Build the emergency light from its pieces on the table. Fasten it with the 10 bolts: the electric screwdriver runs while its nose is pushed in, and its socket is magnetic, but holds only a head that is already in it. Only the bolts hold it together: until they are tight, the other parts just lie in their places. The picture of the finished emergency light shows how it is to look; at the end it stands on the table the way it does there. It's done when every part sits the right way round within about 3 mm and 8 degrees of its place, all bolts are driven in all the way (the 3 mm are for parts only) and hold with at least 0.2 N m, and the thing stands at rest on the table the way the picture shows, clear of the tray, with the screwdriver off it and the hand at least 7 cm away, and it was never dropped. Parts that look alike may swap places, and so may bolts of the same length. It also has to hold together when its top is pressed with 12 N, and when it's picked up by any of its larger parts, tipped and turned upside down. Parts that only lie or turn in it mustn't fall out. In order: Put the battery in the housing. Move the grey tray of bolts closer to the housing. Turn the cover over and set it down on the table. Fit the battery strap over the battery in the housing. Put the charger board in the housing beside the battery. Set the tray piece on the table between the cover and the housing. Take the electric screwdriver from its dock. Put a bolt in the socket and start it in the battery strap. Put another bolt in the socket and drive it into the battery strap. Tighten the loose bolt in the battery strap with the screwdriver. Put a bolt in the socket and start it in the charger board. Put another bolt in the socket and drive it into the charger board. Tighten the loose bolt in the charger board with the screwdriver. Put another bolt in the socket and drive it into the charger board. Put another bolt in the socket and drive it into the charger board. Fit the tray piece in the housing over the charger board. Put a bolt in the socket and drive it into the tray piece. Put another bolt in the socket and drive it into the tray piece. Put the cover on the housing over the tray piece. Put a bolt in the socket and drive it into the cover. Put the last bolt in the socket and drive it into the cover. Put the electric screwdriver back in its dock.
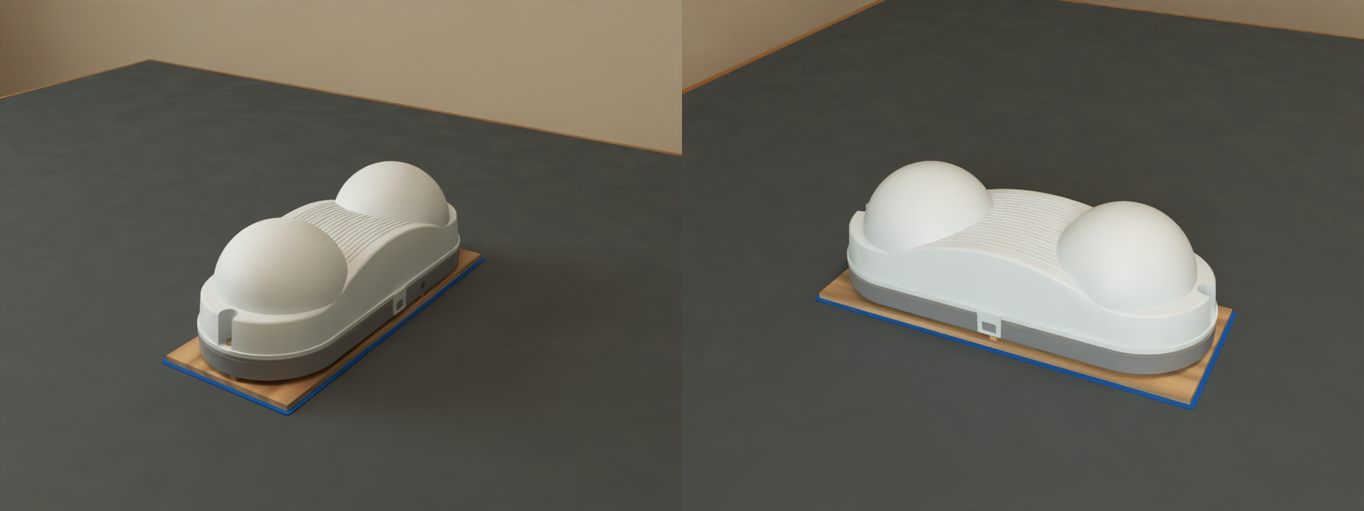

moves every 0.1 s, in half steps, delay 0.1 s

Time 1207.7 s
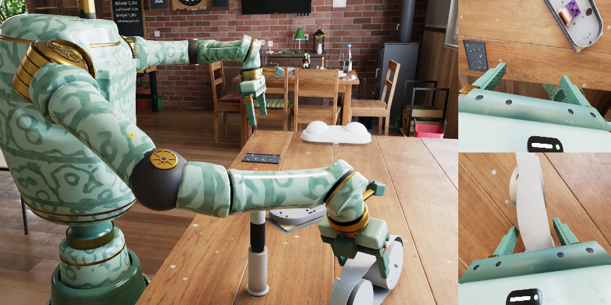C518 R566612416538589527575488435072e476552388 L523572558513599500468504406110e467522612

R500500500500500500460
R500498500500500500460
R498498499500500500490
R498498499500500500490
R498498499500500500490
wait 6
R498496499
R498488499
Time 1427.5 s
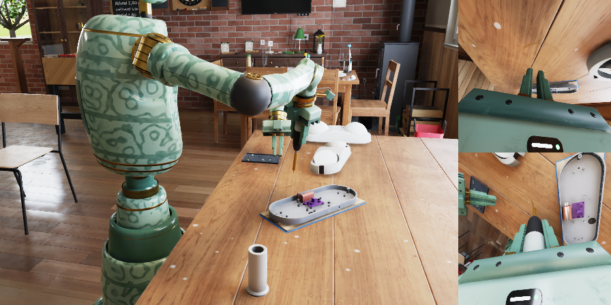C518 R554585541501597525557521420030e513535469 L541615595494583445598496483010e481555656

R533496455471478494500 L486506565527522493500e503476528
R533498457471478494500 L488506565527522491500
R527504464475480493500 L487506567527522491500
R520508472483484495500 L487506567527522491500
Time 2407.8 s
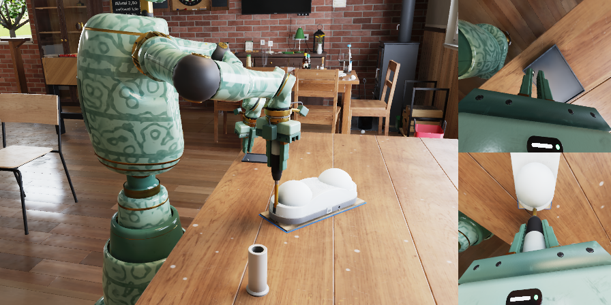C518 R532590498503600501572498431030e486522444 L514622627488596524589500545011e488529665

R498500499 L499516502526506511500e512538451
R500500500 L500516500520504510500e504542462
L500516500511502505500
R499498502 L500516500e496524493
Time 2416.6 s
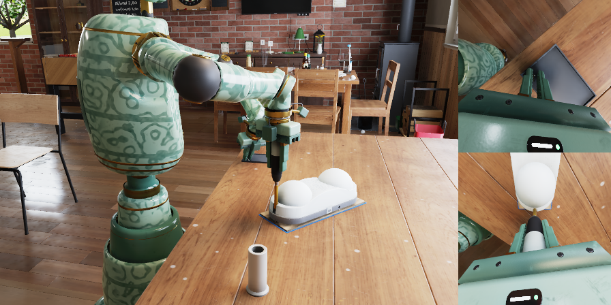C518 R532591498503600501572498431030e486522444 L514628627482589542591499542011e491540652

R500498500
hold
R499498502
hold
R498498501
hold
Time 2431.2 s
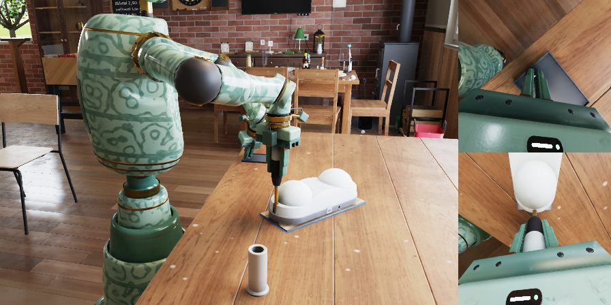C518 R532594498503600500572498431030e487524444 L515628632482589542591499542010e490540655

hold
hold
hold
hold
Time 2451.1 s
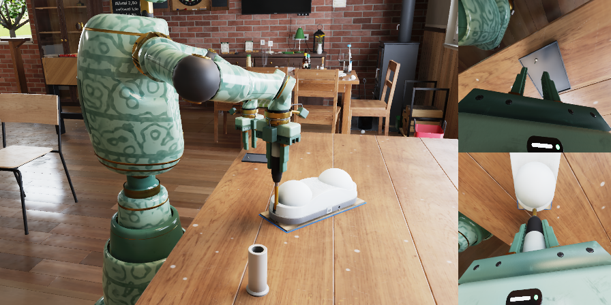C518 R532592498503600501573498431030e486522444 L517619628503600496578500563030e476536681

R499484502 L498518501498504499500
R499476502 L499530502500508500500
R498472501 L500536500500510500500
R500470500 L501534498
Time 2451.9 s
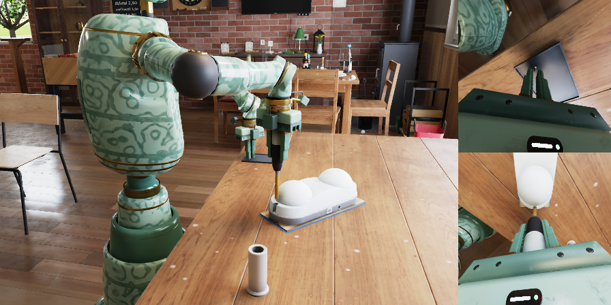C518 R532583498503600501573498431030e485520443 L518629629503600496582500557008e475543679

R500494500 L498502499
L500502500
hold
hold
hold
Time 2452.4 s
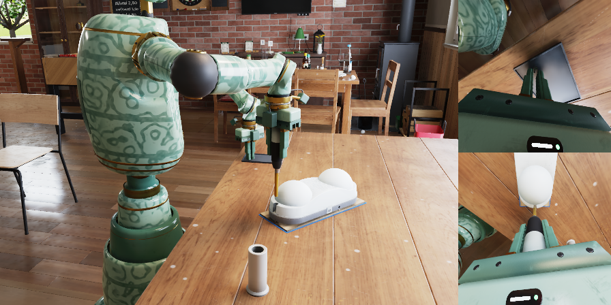C518 R532582498503600501573498431030e485520443 L518630628503600496582499557008e475543679

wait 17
L498500499498500499492
hold
hold
hold
hold
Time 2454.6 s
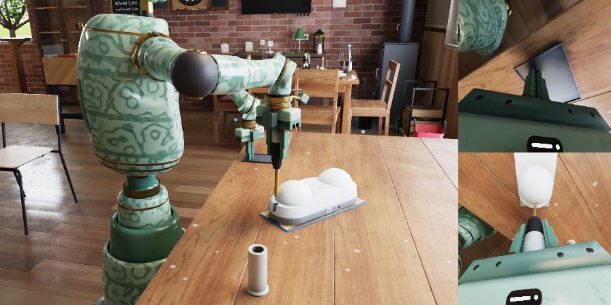C518 R532582498503600501573498431030e485520443 L518630628504600495582500557002e475543679

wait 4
L498492501
L498482501
L500472500
L500468500
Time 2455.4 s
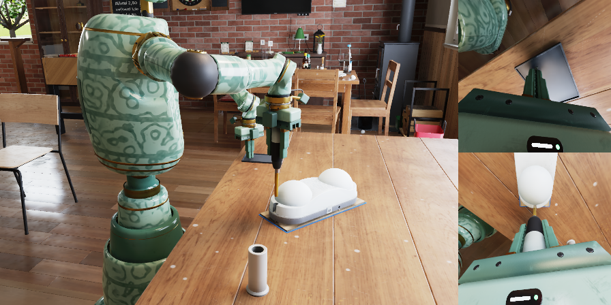C518 R532582498503600501573498431030e485520443 L517628629504600495582500557002e475542680

L500476500
hold
hold
hold
hold
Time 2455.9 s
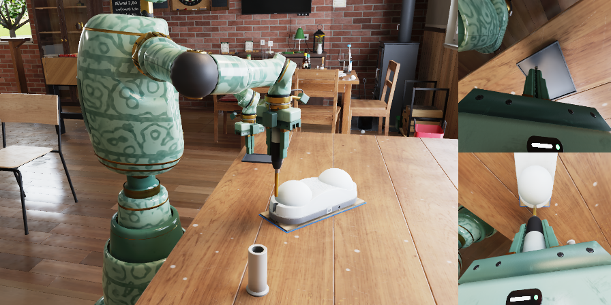C518 R532582498503600501573498431030e485520443 L517624628504600495582500557002e475539681

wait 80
L501498498
R499492502 L501498496499494502500
R500484506502498499500 L502498492498488506500
R503476513504496499500 L504496487497480510500
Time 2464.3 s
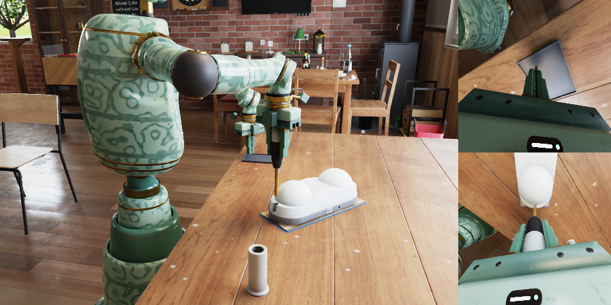C518 R532581498503600501573498431030e485520443 L518624628502600495580501559002e475539680

R502470515504496499500 L505496483497474512500
R503466518505496497500 L506496479497470512500
R503466519505494497500 L508496477496468513500
R502474521507492498500 L508494477496466513500
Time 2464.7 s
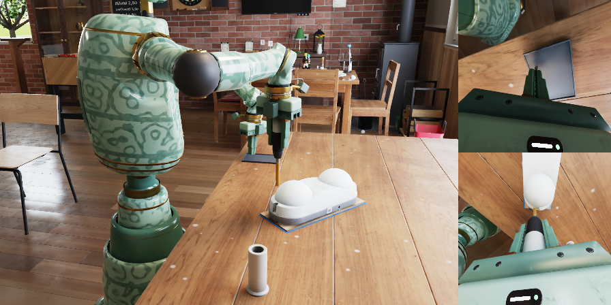C518 R533574502505600505575500434030e486520444 L519623623494599492564510576002e479540675

R503482526507492498500 L510494478496466513500e519494476
R504492530509492496500 L510494478496468513500
R503498532509492496500 L510496478496468513500
R505500533509490496500 L509496476497468512500
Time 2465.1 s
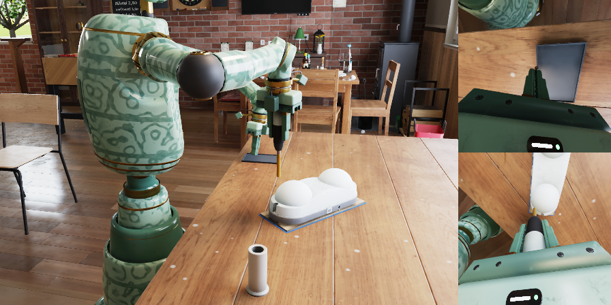C518 R534572508507599512579502439030e488521445 L522622618486598487542518589002e483539670

R507500533509490496500 L509496476497468512500
R505500533511492497500 L511494476496468513500
R503500532512492495500 L511494476496468513500
R505500533510490494500 L509496476496468513500
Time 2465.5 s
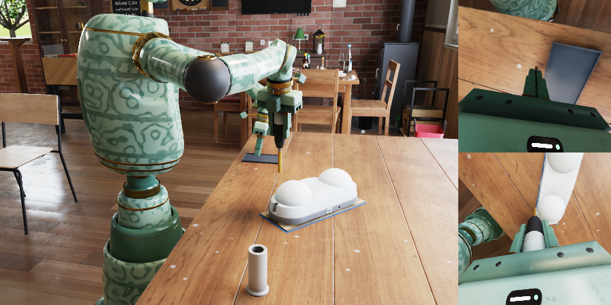C518 R535573515508598519583504444030e491523446 L524621613481596481520523595002e485540667

R505500533509490496500 L507496475496468513500
R505500535509490496500 L508494477496468513500
R505502533509490496500 L510492478497468512500
R505502533509492496500 L511492476497468512500
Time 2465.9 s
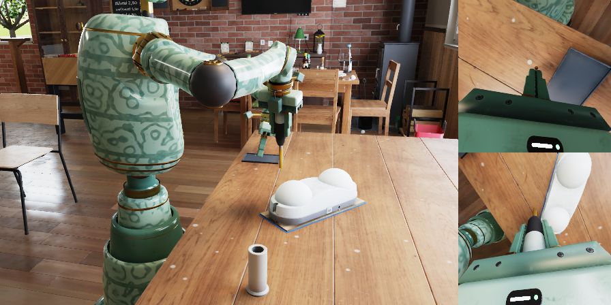C518 R537574523509596527587505452030e494526448 L526620607476593473491526596002e487541662

R505502533509492496500 L511494474496466513500e509498482
R505500533511490497500 L511494476496466513500
R503500532511490497500 L513494477496468513500
R503500532509492496500 L511494476494468513500
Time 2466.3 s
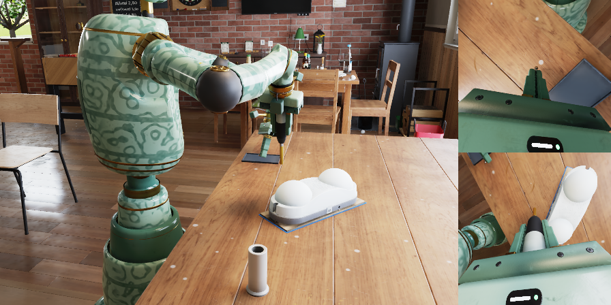C518 R538575529509594534590507458030e496529450 L529619602475590465468526591002e488541659

R504500530510490494500 L510494478497468512500
R504498530510490494500 L513494477497468512500
R504498530509490496500 L513494475496468513500
R505500533509492496500 L513494475496466513500
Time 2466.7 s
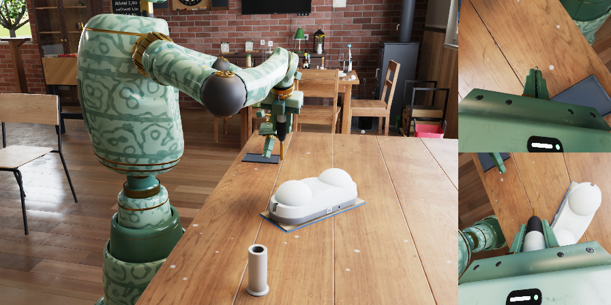C518 R539575536509591541593506465030e498532452 L532618597476587457445524580002e489542656

R505500533511492497500 L515494477496466513500
R503500534511490497500 L513494477496468513500
R503502534509490496500 L511494476497468512500
R503502532509492496500 L513494477497468512500
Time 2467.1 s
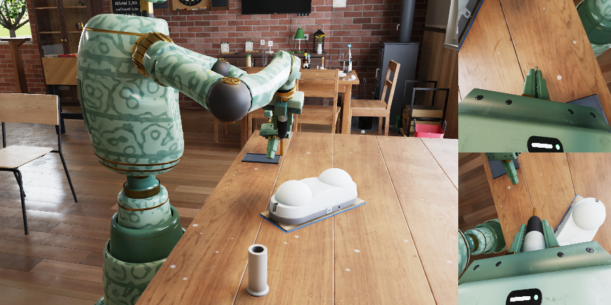C518 R540576543508587548596507472030e501535455 L535616592478583449425519563002e489544654

R503502532509492496500 L514494479494466513500
R504506530510490494500 L514494479494468513500
R506512531510490494500 L513494477496468513500
R506518529509492496500 L513494477496468513500e495512496
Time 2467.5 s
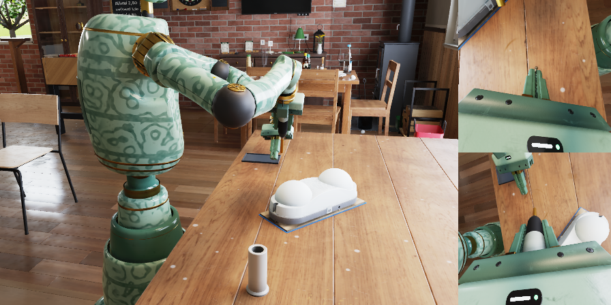C518 R542578551507583555598505480030e504541459 L539615586485579441409512539002e489545653

R503518526507494498500 L513494477497468512500
R500516521505496497500 L512496479497466512500
R498512514504498499500 L512496479497468512500
R497510510 L511500482497474512500
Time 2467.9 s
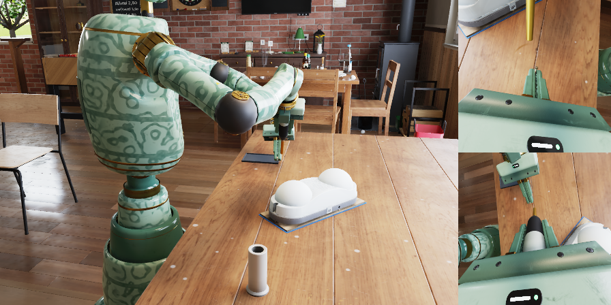C518 R543582555506581559599505483030e505544462 L542615582491577437402504519002e488546653

R498508508 L509504484497480510500
R499504504 L505508491499486504500
R498502501 L503506497
L500502500500498500500
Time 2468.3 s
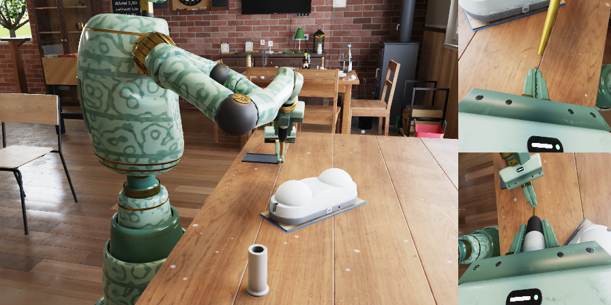C518 R542583557506580559599505484030e505545463 L544616579496576435400499505002e488547651

hold
R500498500
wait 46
R498500501
R498506506
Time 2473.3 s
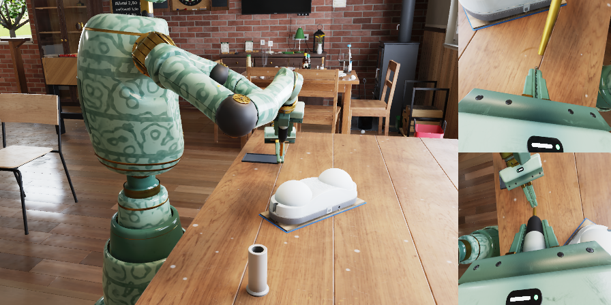C518 R542584557506580559599505484030e505546463 L544616579496576435400499505002e488548651

R499512510
R501516513
R501514513
R499510510
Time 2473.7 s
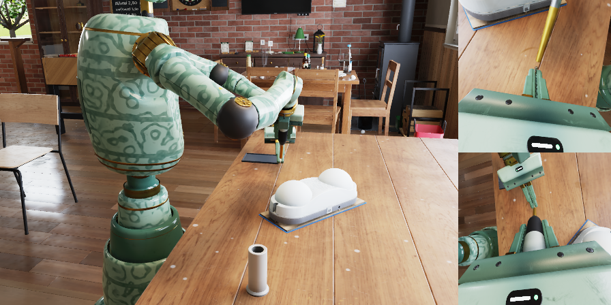C518 R543587559506580559599505484030e506548465 L544616579496576435400499505002e488548651

R500508508
R498506506 L500498500
R497502503
R498500501
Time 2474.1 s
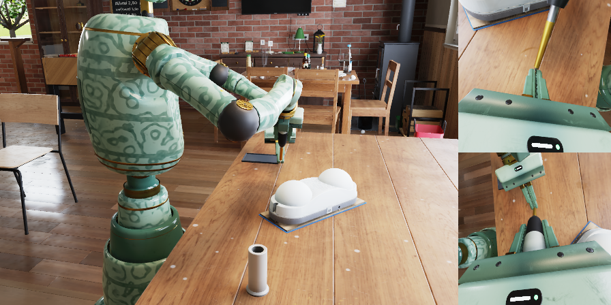C518 R543589561506580559599505484030e506549466 L544616579496576435400499505002e488548651

L498498499
R498500499
R501500498
hold
R502500501
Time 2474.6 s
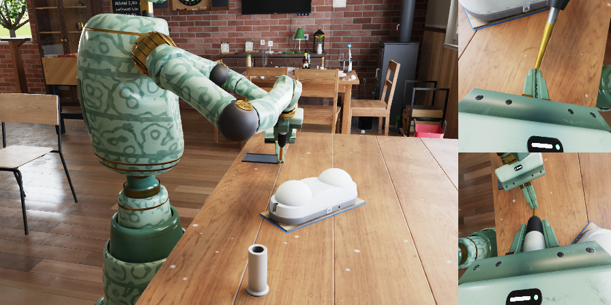C518 R543589561506580559599505484030e506550466 L544616579496576435400499505002e488548651

R501498504
R499498504
R497500503501500498500
R496500501
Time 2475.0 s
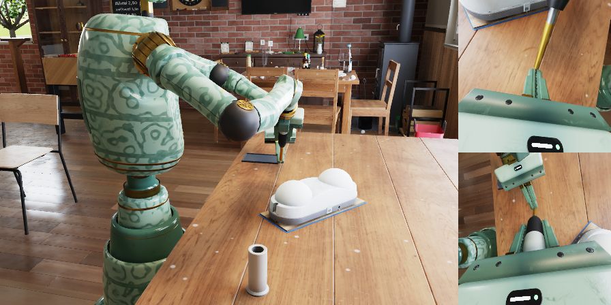C518 R543589561505581559599505484030e506550467 L544616580496576435400499505002e488548651

hold
hold
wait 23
R499500502500510506500
R499502502502520515500
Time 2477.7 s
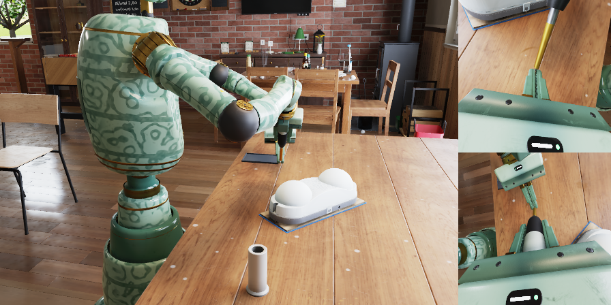C518 R543590561506580559599505484030e506550466 L544616579496576435400499505002e488548651

R499502502501528519500
R499500502500530521500
R499500502502532521500
R499500502502534521500
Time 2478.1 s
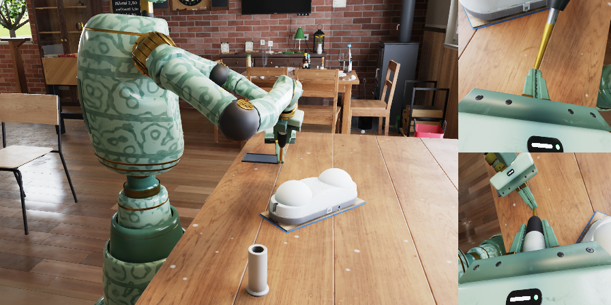C518 R543590561506581558593517466030e506549466 L544616579496576435400499505002e488548651

R498500501502534523500 L499496498498500501500
R499498502502532523500
R499500502502532523500
R498500501502532521500
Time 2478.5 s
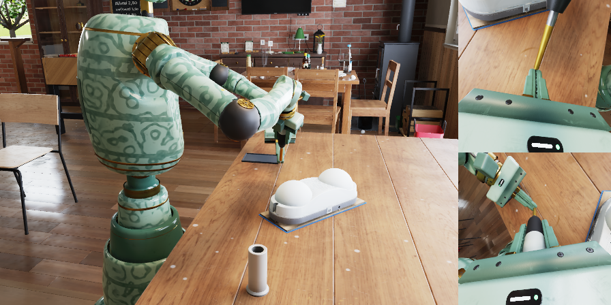C518 R543590561507581558577532445030e506549466 L544616579496575434400498505001e488548651

R498498501502532521500
R500498500502532523500
R500500500502532523500
R498500499502532521500
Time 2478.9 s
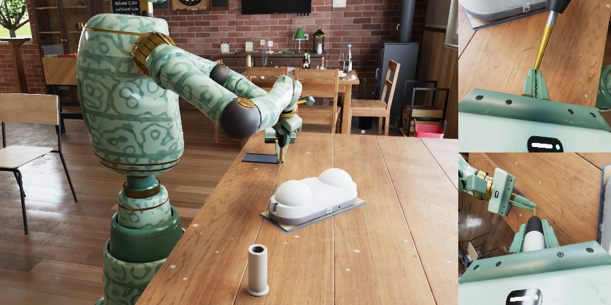C518 R542590561507582557556544430030e507548466 L544616579496575434400498505001e488548651

R498500499502532521500
R498498499500530521500
hold
R498498501500500500500
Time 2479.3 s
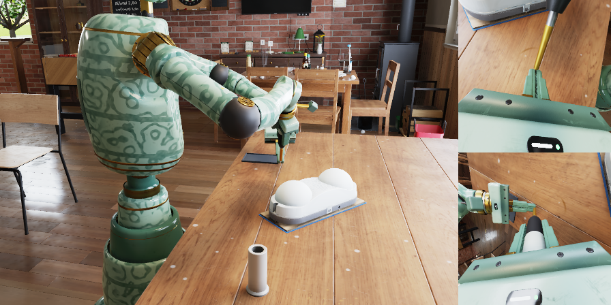C518 R542590561507582556530552420030e507548466 L544616579496575434400498505002e488548651

R498500501501494496500
hold
R500498500
hold
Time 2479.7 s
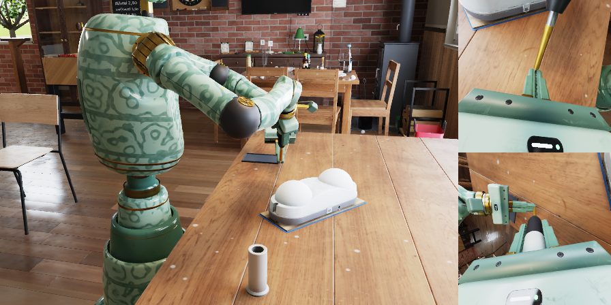C518 R542590561507582556530552420030e507548466 L544616579496575434400498505002e488548651

hold
hold
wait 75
R498498501
hold
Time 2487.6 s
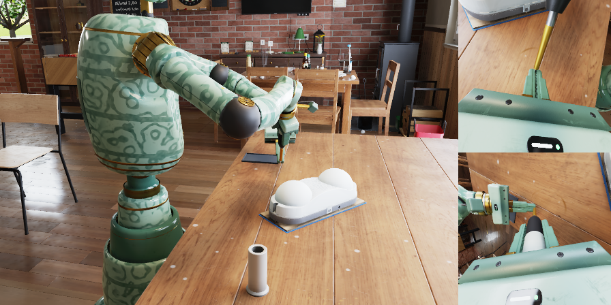C518 R542590561507582556530552420030e507548466 L544616579496575434400498505002e488548651

hold
R498498499500500500500
hold
L498500499500500500514
L498500499500500500508
hold
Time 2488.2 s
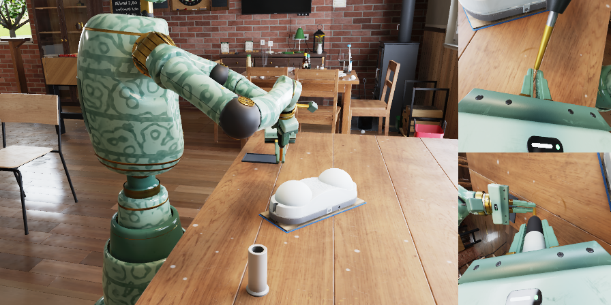C518 R542590561507582556530552420030e507548466 L544616579495575434400498505014e488548651

hold
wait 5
R500496500
R499492498
R498486493
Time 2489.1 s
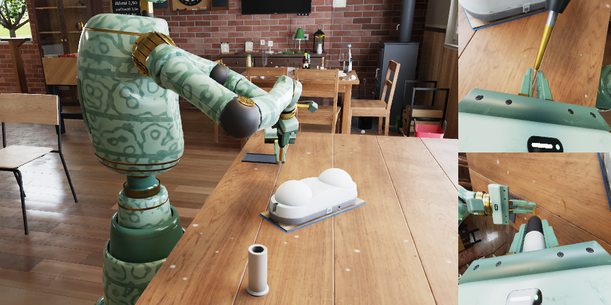C518 R542590561507582556530552420030e507548466 L544616579495575434400498505010e488548651

R499478487
R500470485
R506454485498498499500 L499496502
R512434487494494498500 L500490506
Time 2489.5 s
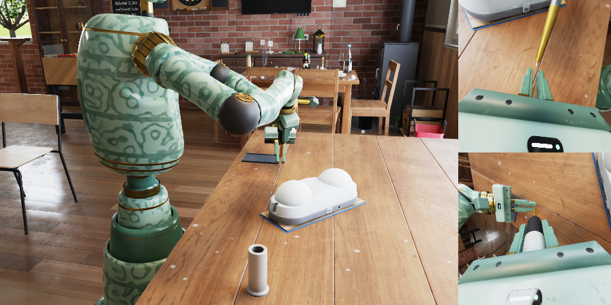C518 R543583558507583556531551420030e507544464 L544616579495575434400498505010e488548651

R523424486490492497500 L498480520502496501500
R536426483488490497500 L497472541504490501500
R551444481482486497500 L494464559508482502500
R564466479478482496500 L490460572512476503500
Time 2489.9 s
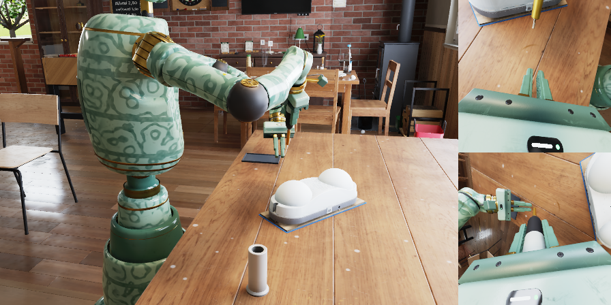C518 R549570555505587550537545418030e511538465 L543611585499577436400498500010e487545657

R576482474474478495500 L488458580513472506500
R580488468473478492500 L488460582515470506500e479428567
R582490467471476492500 L488462582515468506521
R582490467471476492500 L488462582514468508500
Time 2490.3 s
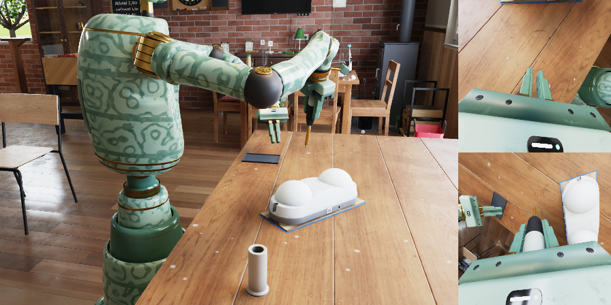C518 R565567548501594533551528419030e520533475 L541603602509583445403496478012e483532673

R581488469471478492500 L486464581514468508500
R581492469471478492500 L483462583515468506500e471428538
R572510472473480492500 L483460583517468507500
R560536477479484494500 L483458584517468507500
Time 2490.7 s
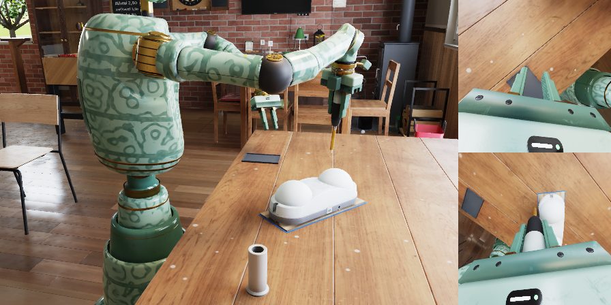C518 R584566541501599511566507426030e528526493 L538594622518589459413495451031e475513685

R547556482483486495500 L483460584515470506500
R534566489487490496500 L485460583515470506500e461460528
R521560493491494495500 L488466573513474506500
R507538496 L489476555511480505500
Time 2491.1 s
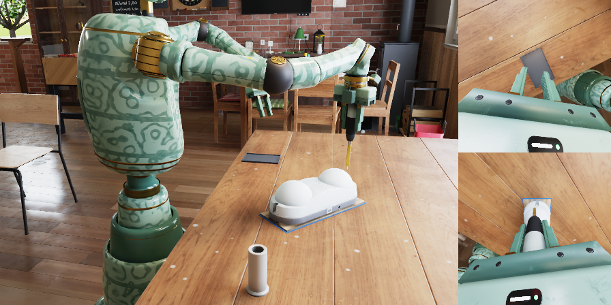C518 R592579538503600501572499431030e530531502 L535586639522594472426498433031e467504691

R501516498 L493484533507488504500
hold
R500500500
hold
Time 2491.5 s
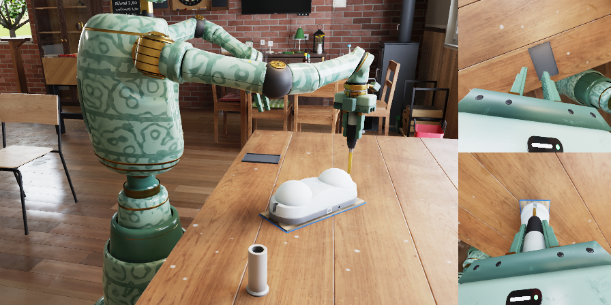C518 R592582538504600501572498431030e529532502 L534584644522595476429498429031e465502692

hold
hold
hold
hold
hold
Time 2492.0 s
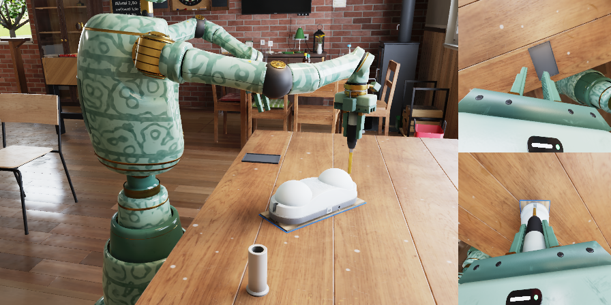C518 R593582538504600501572498431030e529532502 L534584644521595476429498429031e465502692

hold
hold
hold
hold
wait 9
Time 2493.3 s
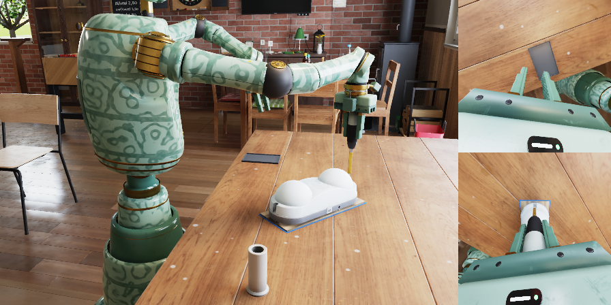C518 R593582538504600501572498431030e529532502 L534584644521595476429498429031e465502692

hold
hold
hold
hold
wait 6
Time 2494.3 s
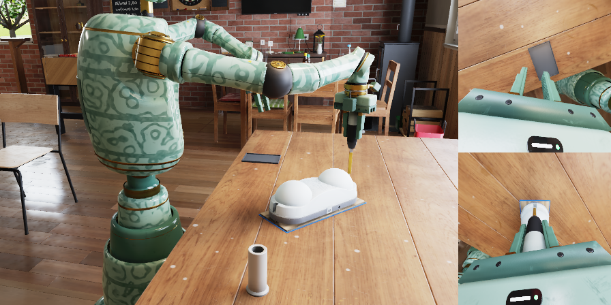C518 R593582538504600501572498431030e529532502 L534584644521595476429498429031e465502692

hold
hold
hold
hold
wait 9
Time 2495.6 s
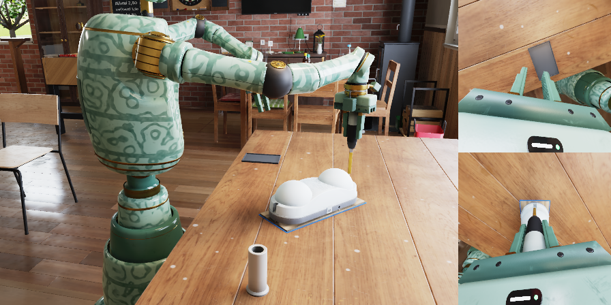C518 R593582538504600501572498431030e529532502 L534584644521595476429498429031e465502692

hold
hold
hold
hold
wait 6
